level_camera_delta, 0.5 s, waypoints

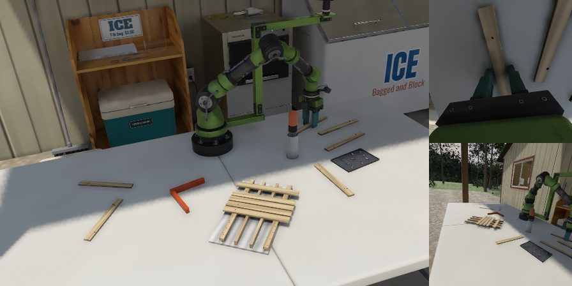R 348 850 1638, 0 100 0, 64 0 -77, 35. Camera 1622, -4 49 87, 100 8 0

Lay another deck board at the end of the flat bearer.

R500496500500499500497
